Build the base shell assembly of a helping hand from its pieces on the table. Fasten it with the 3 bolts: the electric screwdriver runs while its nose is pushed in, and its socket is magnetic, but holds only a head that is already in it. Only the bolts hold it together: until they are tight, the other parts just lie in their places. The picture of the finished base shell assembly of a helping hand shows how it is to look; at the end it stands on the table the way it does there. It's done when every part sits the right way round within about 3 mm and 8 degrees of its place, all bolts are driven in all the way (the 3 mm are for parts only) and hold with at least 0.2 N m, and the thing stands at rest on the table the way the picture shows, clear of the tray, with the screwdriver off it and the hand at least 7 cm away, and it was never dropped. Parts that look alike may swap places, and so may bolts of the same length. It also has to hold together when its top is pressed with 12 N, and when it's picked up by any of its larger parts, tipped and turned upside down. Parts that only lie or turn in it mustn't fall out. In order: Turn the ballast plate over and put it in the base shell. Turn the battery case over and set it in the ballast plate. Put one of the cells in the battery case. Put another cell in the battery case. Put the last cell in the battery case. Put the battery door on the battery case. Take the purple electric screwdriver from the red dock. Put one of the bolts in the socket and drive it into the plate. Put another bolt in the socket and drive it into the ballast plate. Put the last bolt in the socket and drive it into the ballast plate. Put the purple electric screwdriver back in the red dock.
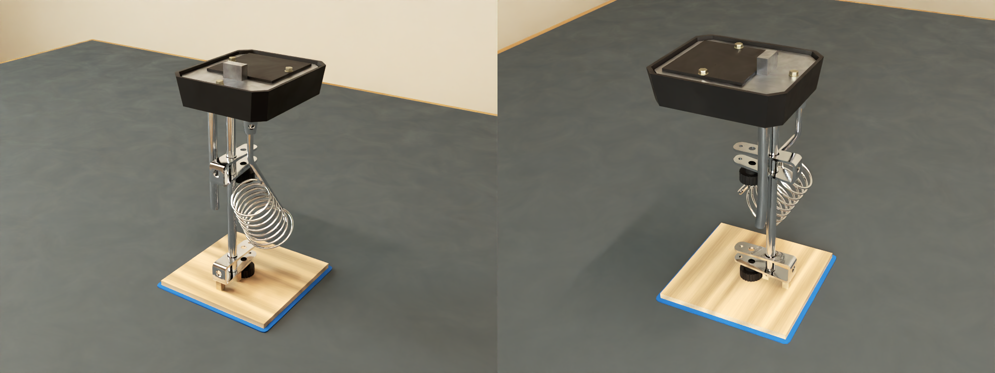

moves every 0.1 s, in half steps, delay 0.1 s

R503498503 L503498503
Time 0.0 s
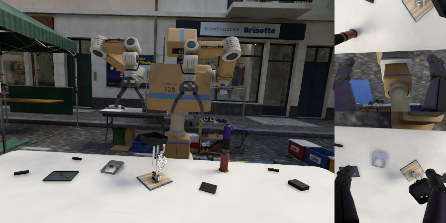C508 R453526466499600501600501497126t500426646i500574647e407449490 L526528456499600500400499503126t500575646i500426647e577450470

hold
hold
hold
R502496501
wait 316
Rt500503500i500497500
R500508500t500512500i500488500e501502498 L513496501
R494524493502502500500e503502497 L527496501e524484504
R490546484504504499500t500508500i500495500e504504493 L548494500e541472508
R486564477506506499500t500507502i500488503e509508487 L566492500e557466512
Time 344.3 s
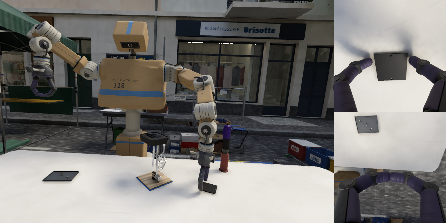C508 R357518446501600499400501501000t500493629i500506629e326438490 L542598415500600501540499591063t500540641i500461642e545497460

hold
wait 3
L499498502
L500500502
L500502502500500498500
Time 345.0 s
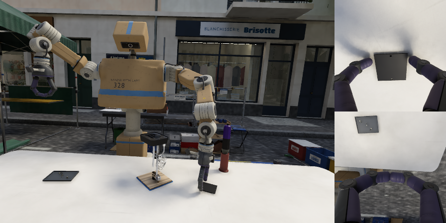C508 R357518446501600499400501501000t500493629i500506629e326438490 L542598415500600501540499591063t500540641i500461642e546497460

L501502504
L499500504
L499500504
L499502504
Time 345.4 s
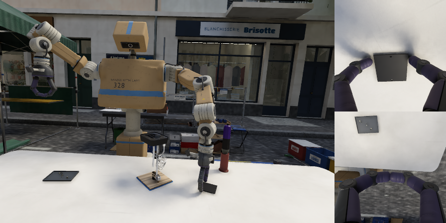C508 R357518446501600499400501501000t500493629i500506629e326438490 L542599415501600500540499591063t500540641i500461642e545498460

L499502504
L499496504i500499500
hold
hold
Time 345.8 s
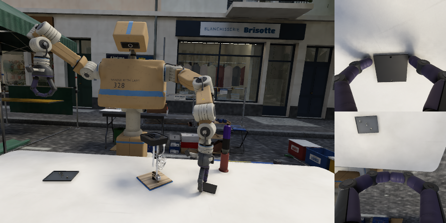C508 R357518446501600499400501501000t500493629i500506629e326438489 L542599415501600500540499591064t500541641i500460641e545498460

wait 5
Lt500497497i500502498
Lt500496500i500506499
L499494502t500493499i500510498
Lt500490499i500515497
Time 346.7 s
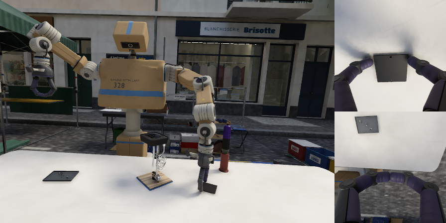C508 R357518446501600499400501501000t500493629i500506629e326438490 L542599415501600501540499591058t500538640i500463640e545498460

Lt500490498i500514497
L501498504i500510497
Lt500494498i500510497
hold
hold
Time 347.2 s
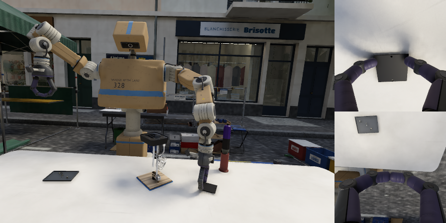C508 R357518446501600499400501501000t500493629i500506629e326438490 L542598415501600501540499591046t500533639i500469639e545498460

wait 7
Lt500494498
hold
hold
hold
hold
hold
hold
L499496504i500510496
L499492504
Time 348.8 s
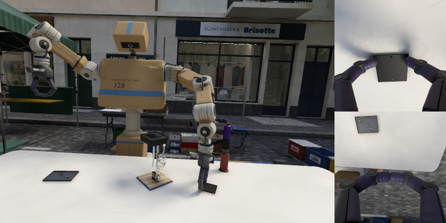C508 R357518446501600499400501501000t500493629i500506629e326438490 L542599415501600501540499591047t500533639i500469639e545498460

L500482502
L500470502
L497458505500506500500t500493497
L491446506500514500500
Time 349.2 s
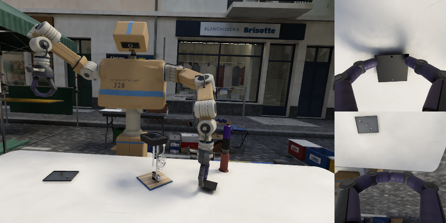C508 R357518446501600499400501501000t500493629i500506629e326438490 L542594415501600500541499591047t500533639i500470638e547495460

L485438508502524500500
L482434509502534501500
L476432510500540502500
L474432511500544500500t500493497i500510496
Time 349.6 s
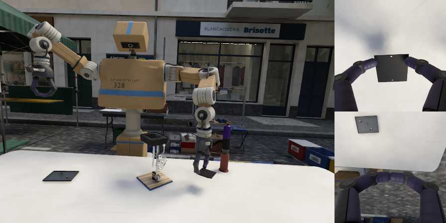C508 R357518446501600499400501501000t500493629i500506629e326438490 L539581416501600500559499581048t500534638i500469638e552487461

L472430511502548500500
L472432511502546500500
L472432511502546500500i500511496e493452496
L472430511502548500500t500492497
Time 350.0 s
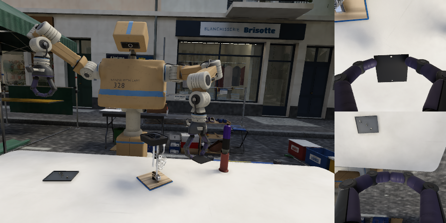C508 R357518446501600499400501501000t500493629i500506629e326438489 L533567418502600500583499555048t500534638i500469638e554477462

L472432511502546501500e485446498
L472432511502546501500i500511496
L476434510502546500500t500492497i500511495
L474432511500548500500e480446501
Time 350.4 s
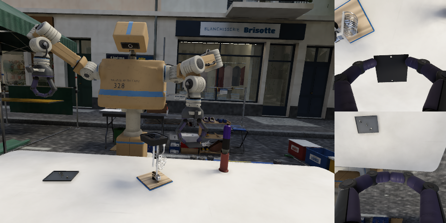C508 R357518446501600499400501501000t500493629i500506629e326439490 L527552419502600500597499523049t500534637i500469638e553466463

L470436512500548500500
L464446513502546500500e473456499
L456458515502546500500t500492496
L447472518502546501500t500491496i500512495
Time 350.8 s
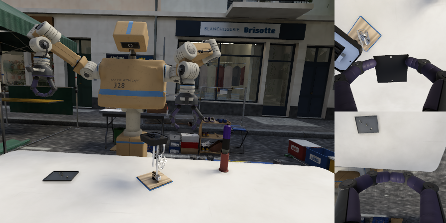C508 R357518446501600499400501501000t500493629i500506629e326438489 L520540421502600499599498487049t500534637i500468637e549455464

L439486520500546502500
L436494523500546500500
L434496523500546500500
L432496524500548502500
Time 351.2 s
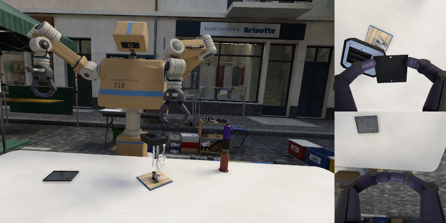C508 R357518446501600499400501501000t500493629i500506629e326438489 L507537425502600499588498453050t500534636i500468636e543451462

L434496523500546502500i500513495
L439498522500540500500e454490489
L451498519502532500500
L466498513500524502500
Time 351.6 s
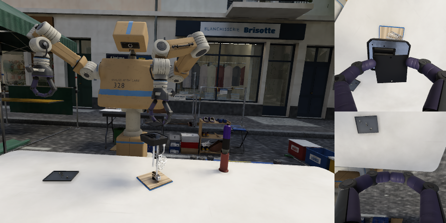C508 R357518446501600499400501501000t500493629i500506629e326438489 L493537429502600499568498427050t500534636i500468636e534449459

L481498507500514502500
L495498505
hold
hold
